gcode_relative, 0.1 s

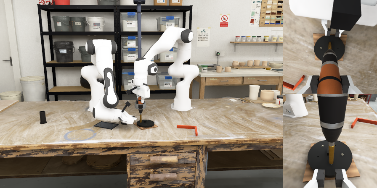R 461 -71 67, -28 93 -25, 96 29 0, 16. L 449 -22 192, 0 0 -100, -91 -41 0, 32. Camera 2013 -113 618, -97 6 -24, 6 100 0

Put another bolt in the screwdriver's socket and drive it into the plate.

T2 G91 G1 X0.0 Y0.0 Z0.0 A0.0 B0.0 C0.0 S0.0
